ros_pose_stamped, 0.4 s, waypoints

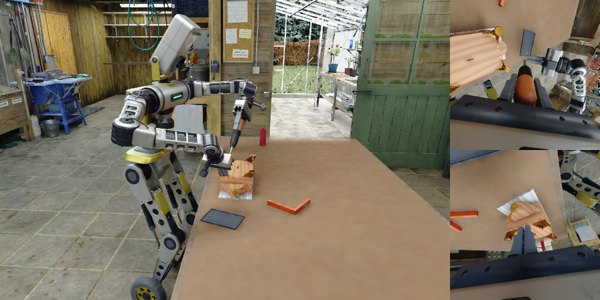R 426 -196 143, 3 64 -77, -100 5 0, 2. L 432 -50 286, -3 -67 -74, -9 -74 67, 34. Base. Camera 850 -1301 646, -34 88 -32, 93 36 0
right_pose: {position: {x: 0.4264, y: -0.1956, z: 0.1431}, orientation: {x: -0.648, y: 0.681, z: 0.235, w: 0.246}}
right_gripper: {position: 0.0016}
left_pose: {position: {x: 0.4317, y: -0.0496, z: 0.2864}, orientation: {x: 0.932, y: -0.050, z: 0.001, w: 0.358}}
left_gripper: {position: 0.0337}
base: {forward: 0.0000, left: 0.0000, turn_left: 0.000}

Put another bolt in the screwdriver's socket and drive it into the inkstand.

right_pose: {position: {x: 0.4220, y: -0.1895, z: 0.1463}, orientation: {x: -0.648, y: 0.681, z: 0.235, w: 0.246}}
right_gripper: {position: 0.0000}
left_pose: {position: {x: 0.4316, y: -0.0494, z: 0.2872}, orientation: {x: 0.932, y: -0.050, z: 0.001, w: 0.360}}
left_gripper: {position: 0.0237}
